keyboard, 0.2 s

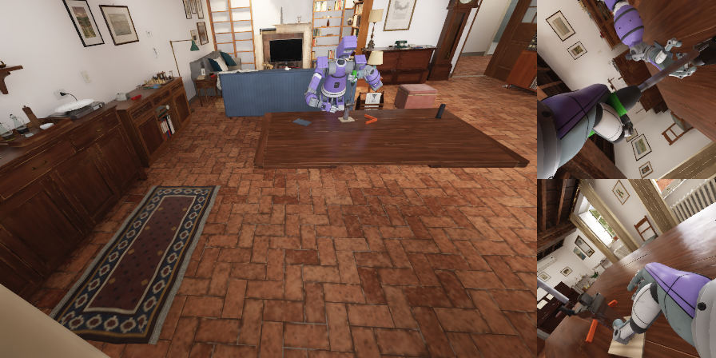R 568 694 1950, 96 26 12, 12 0 -99, 43, tips 18 9 118, 16 89 121, 5 45 94, -10 38 79. L 651 471 1925, -41 11 -90, 90 -9 -42, 0, tips 14 -39 123, 17 -47 124, 7 -40 76, -10 -39 73. Base. Camera 1571, -3 59 81, 100 5 0

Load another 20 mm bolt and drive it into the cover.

R> z52 thumb 0 -11 0 index 3 7 0 middle 0 37 12 ring -2 51 22
